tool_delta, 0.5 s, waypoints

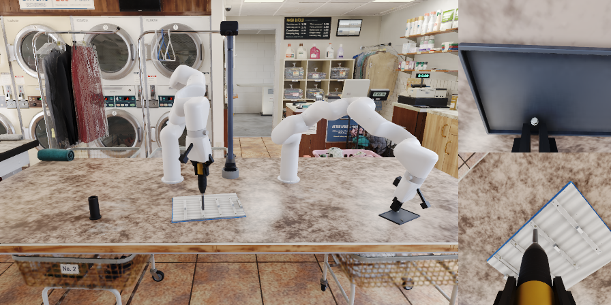R -113 408 1196, 8 99 9, -82 1 58, 36. L 736 593 1249, -18 94 29, -85 0 -53, 8. Camera 627, 0 27 96, 100 0 0

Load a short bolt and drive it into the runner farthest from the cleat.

R500500499500500500465 L501500502500500500495
